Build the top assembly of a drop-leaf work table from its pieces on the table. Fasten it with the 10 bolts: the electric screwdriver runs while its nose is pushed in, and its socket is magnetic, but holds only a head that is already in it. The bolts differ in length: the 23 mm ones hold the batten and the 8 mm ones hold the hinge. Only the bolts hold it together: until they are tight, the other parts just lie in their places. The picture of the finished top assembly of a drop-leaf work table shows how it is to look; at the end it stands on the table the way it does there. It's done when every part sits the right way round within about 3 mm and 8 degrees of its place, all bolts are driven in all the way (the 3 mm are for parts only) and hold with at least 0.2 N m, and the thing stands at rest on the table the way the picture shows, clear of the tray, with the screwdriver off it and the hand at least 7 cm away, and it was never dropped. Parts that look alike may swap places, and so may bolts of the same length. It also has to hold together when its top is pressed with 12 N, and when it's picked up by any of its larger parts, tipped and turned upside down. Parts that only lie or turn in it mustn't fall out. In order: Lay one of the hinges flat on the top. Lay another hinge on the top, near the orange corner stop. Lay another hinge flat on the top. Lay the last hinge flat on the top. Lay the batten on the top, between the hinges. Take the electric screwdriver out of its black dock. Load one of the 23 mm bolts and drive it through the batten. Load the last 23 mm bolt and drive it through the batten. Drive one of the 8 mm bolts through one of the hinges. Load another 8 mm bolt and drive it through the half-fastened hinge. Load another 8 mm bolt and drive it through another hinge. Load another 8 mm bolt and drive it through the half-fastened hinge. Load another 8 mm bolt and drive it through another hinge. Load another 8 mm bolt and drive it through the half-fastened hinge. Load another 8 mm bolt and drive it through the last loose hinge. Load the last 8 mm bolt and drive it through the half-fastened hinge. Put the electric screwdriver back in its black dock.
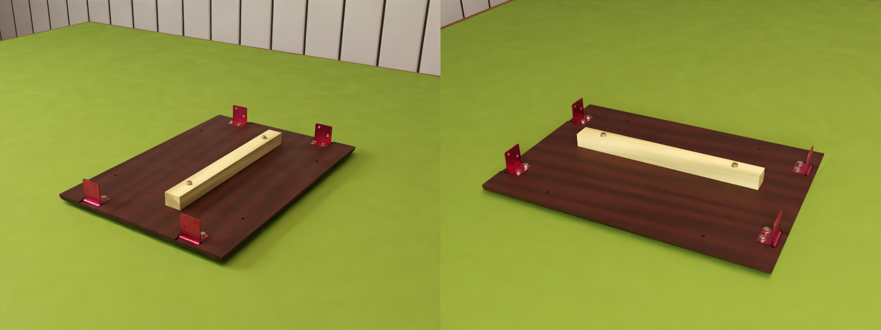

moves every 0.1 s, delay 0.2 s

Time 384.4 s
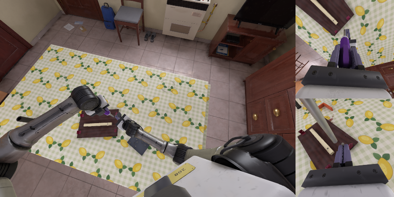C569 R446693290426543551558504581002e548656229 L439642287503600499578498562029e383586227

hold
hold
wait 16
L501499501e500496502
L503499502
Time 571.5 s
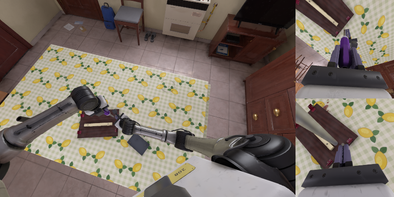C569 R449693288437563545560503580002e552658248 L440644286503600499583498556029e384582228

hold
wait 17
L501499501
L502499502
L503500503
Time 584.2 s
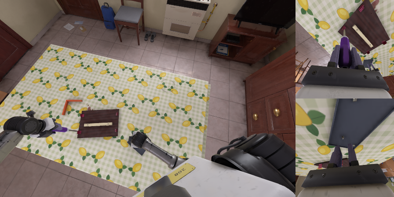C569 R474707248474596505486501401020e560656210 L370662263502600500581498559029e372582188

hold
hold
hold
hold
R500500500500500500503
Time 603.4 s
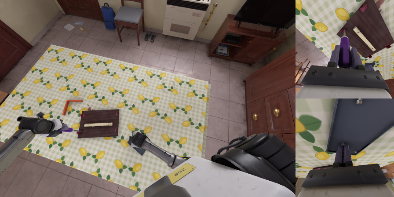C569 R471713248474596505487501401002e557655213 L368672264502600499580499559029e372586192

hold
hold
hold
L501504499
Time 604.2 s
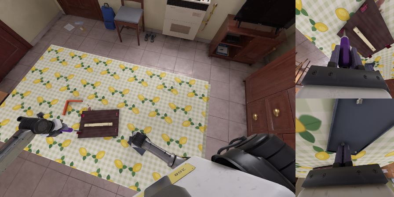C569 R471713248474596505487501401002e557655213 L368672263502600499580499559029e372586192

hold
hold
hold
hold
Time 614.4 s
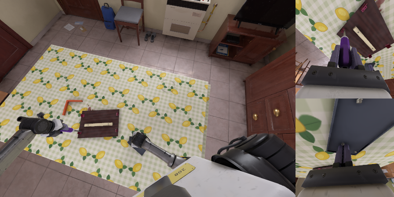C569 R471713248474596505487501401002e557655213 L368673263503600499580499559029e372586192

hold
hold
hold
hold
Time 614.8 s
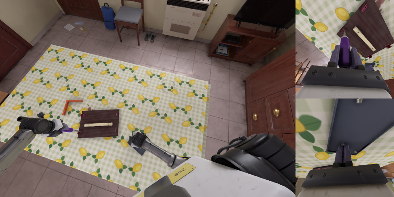C569 R471713248474596505487501401002e557655213 L368673263502600499580499559029e372586192

L501504500
hold
hold
L500503498
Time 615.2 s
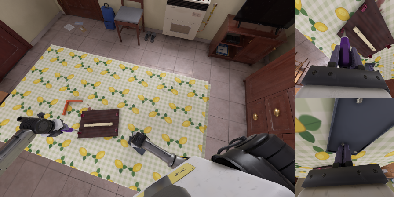C569 R471713248474596505487501401002e557655213 L369673264502600498580499559029e372586192

hold
hold
L501504499
hold
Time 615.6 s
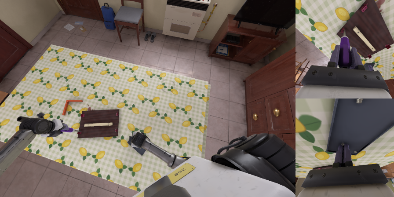C569 R471713248474596505487501401002e557655213 L368673263502600499580499560029e372586192

hold
hold
hold
hold
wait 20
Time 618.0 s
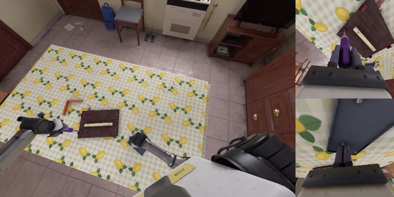C569 R471713248474596505487501401002e557655213 L369673263502600499580499559029e372586192

hold
hold
hold
hold
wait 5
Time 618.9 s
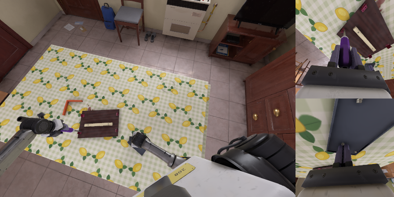C569 R471713248474596505487501401002e557655213 L369673263502600499580499559029e372586192

hold
hold
hold
hold
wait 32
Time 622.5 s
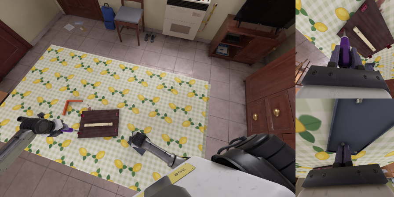C569 R471713248474596505487501401002e557655213 L369673263502600499580499559029e372586192

hold
hold
hold
hold
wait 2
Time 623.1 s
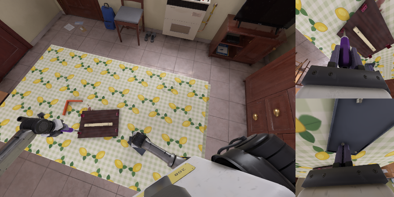C569 R471713248474596505487501401002e557655213 L369673263502600499580499559029e372586192

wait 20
R501501499
R501498500 L501502500
R500494500 L503501501499500502500
R500488500500499500500e501502499 L506501503497500504500
R499484500500497499500 L509501506496500506500
R498484502500494496500 L513502509494500508500e503500521
R496486504500489494500 L515502511493500510500
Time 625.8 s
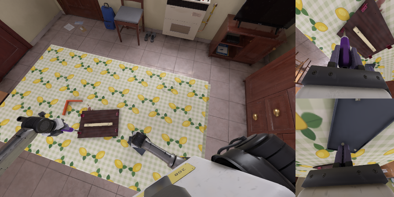C569 R471710248474596505487501401002e557655213 L370672264499600497580503559029e372586194

R495491508501483491500 L516503512492500511500
R495495509501479489500 L517505512492500512500
R494496510502477489500e486503533 L517506512492500511500
R494496511503476489500 L515506510492500510500
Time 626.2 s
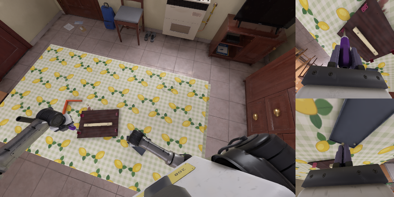C569 R472705249482598502503503400002e556657216 L378673269485598486579521558029e375588204

R495497511504476489500 L512502508494500508500
R494497510504476489500 L509495506496500506500
R493497511506476489500 L507486503
R493496513507476490500 L508479503500502500500
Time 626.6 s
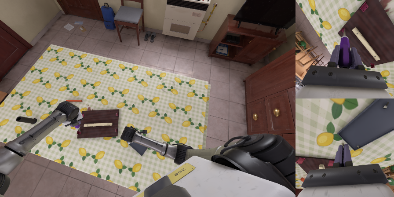C569 R470703253499600503539504408002e549658229 L384676273469592475574539554029e381591217

R493495513508477491500e490497527 L514475504502504497500
R493495513508477492500 L522474505503506494500
R493496513509476493500 L531474507505508492500e496486497
R492496512510476494500 L537474509506510490500
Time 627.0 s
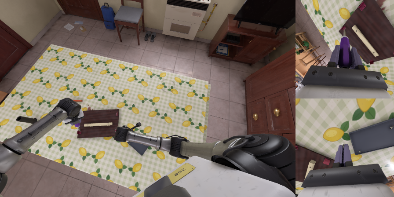C569 R468702258511598516570504429002e543657241 L389668274468592476576540552029e380588218

R492496512510476495500 L540474508505510489500
R492496513511476496500 L540474508505510489500
R491496513512476497500 L541474509505511489500
R491496513512476498500e502499522 L541475509504510489500e501492506
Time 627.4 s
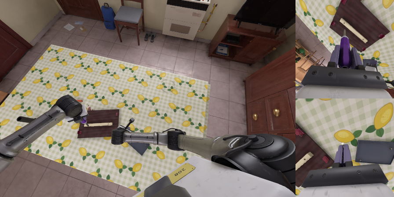C569 R464700265511593535592504460002e539654251 L402656278479597487587524544029e377582217

R491495513511476499500 L541476507504510489500
R491495513511477500500 L540478506503509490500
R489495511512477501500 L537484504502506492500
R489496511512476502500 L531491502501504495500
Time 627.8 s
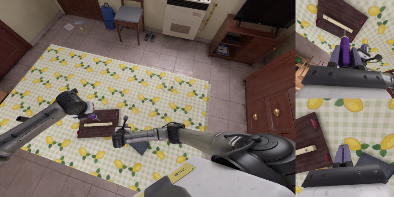C569 R463699270498585553600504496002e541654259 L422646282494600496595506530029e379580219

R489495511512476503500e510494525 L522497501
R488495511511476505500 L514500501
R488495511510476506500 L506500500
R488495510510476506500
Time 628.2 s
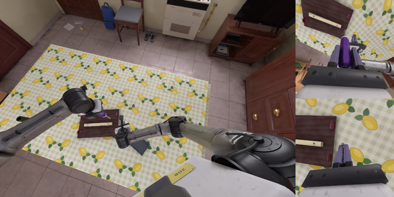C569 R459697276475574563594504533002e545652268 L436641283502600499597498523029e381580224

R488495510509476507500
R488494511508478507500e510489526
R488494512507482506500
R488494512505486505500
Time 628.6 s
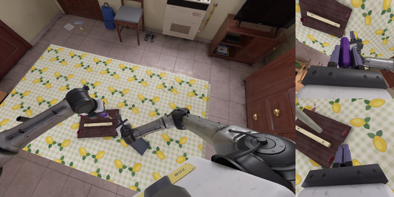C569 R454696282446560559576504565002e550649279 L438642283502600498597498523029e382581225

R491496509502492503500
R494497507501497502500
hold
R499500501500500500500
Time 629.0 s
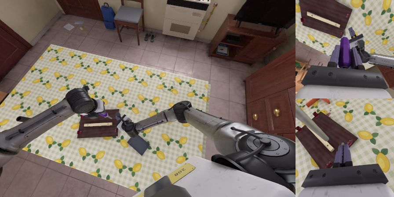C569 R450693288430552550560504580002e552645286 L438642283502600498597498523029e382581225

hold
hold
hold
hold
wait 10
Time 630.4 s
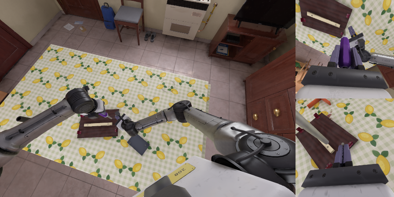C569 R449693289430551550559504580002e551644286 L438642283502600498597498523029e382581225

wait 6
L500499501501499500500
L501499501501497500500
L501500502500493500500
L502500503500489500500e502499504
L503500503500484500500
L504500504500480500500
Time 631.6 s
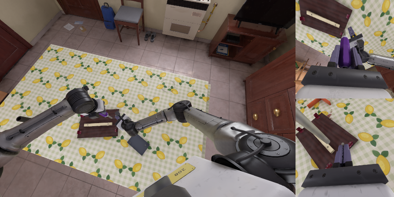C569 R449693289430551550559504580002e551644287 L438642283502600499596498529029e382581225

L504501505500479500500
L503500505500481500500
L503499504500484500500
L502499502500489500500
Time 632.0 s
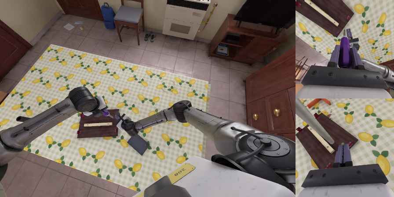C569 R449693289430551550559504580002e551644287 L440642285502600500584498554029e384582227

L501500501500494500500
hold
hold
hold
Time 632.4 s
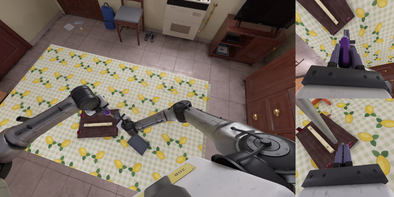C569 R449693289430551550559504580002e551644287 L441642286503600500573498568029e384583228

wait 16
L501499501
L503499502
L504500504
L504500505
L504500504
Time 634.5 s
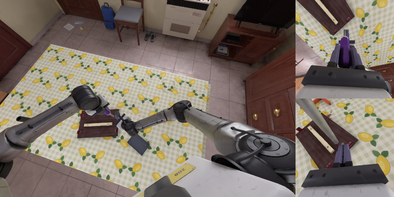C569 R449693289430551550559504580002e551644287 L441642286503600500573498568029e385584229

L503500503
R500499500 L502501501
L501501500e501497502
L501501500
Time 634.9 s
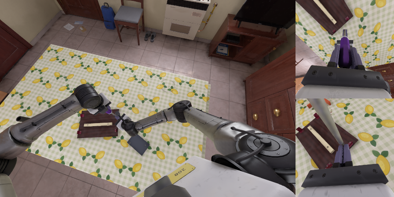C569 R449693289430551550559504580002e551644287 L443643288503600500573498568029e386584231

L500500501
L500501501
L500501500
L500502500
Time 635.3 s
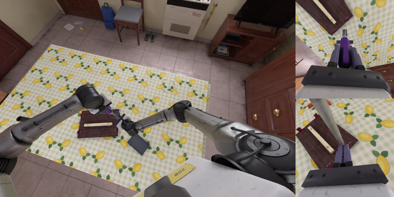C569 R449693289430551550559504580002e551644286 L443644288502600500573498568029e386584231

hold
L499501500
hold
L499500500
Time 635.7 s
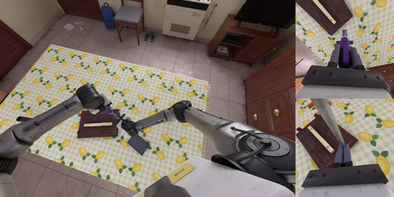C569 R449693289430551550559504580002e551644286 L443645288503600500573498568029e387585231

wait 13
R500500500500500500514
R500500500500500500512
hold
hold
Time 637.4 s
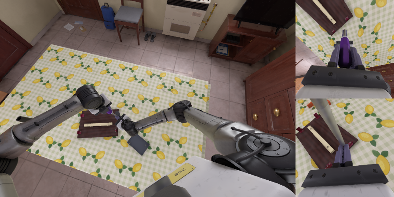C569 R449693289430551549559504580002e551644287 L443645288503600500573498568029e386585231

hold
hold
R501501499 L500498500
R504501497 L499497499
R509502493499500499500 L493498497
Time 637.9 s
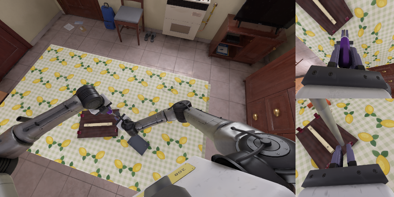C569 R449693289430551550559504580014e551644286 L443645288502600500573498568029e387585231

R515503488498499497500 L485499494
R521505482496498494500e513500504 L475501489
R525507478493497490500 L465504485
R527508475490496485500 L456506483
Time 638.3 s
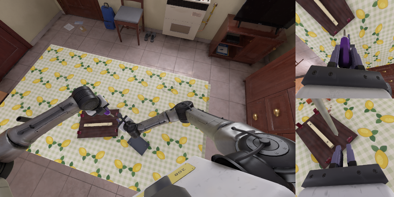C569 R454694284431555548559503581014e555645286 L439645286503600500573498568029e385584228

R529508472487494481500e506494510 L452507482
R530508471486493478500 L452506483
R530507472487493477500 L452506484e488493466
R531506470487494477500 L453506482
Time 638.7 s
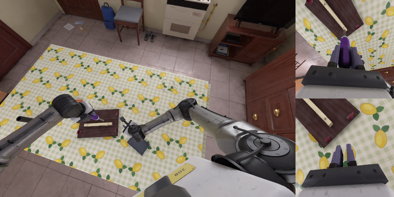C569 R467697273444576532553503584014e560644289 L419648279503600500573498568029e377583214

R531504470487494477500e494497505 L453506480
R531504470488494476500 L453507479
R530504471489493476500 L452508481
R531503471489493476505 L452508481e497495475
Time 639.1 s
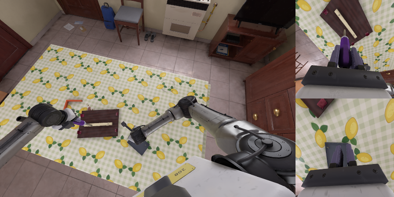C569 R480698261472595512546503589014e559642292 L399651270503600500573498568029e373581198

R532502471490494476500 L453509481
R531503473491494476500 L459511484
R529505473491494476500e487508490 L469514488
R525509478493495478500 L479514493
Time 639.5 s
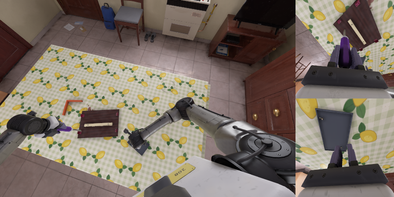C569 R491698250506600496538501593019e553641292 L376655262503600500573498569029e370580187

R518513485495496483500 L489513497
R512515491496497489503 L496508500
R506513496498498494500 L499503501
R502509500
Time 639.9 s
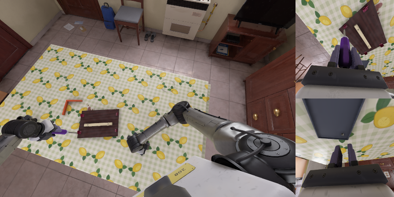C569 R501703241535593488532501595021e551645285 L370662259502600500573498568029e371582184

R499504500
hold
hold
hold
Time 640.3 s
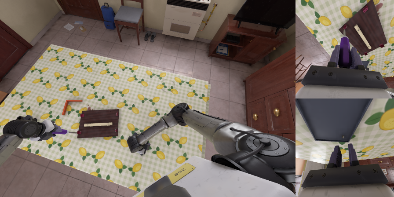C569 R502706241538592487531500595022e550646283 L370662259502600500573498568029e371583184

hold
hold
hold
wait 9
L500501500
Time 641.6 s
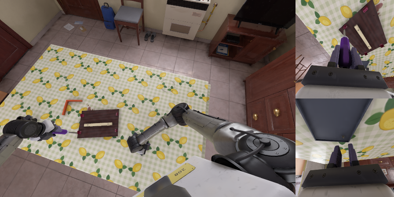C569 R502706241538592487531500595022e550646283 L370662259502600500573498568029e371583184

L500504500e500498503
L501508500
L500511500
L500513499
L500511500
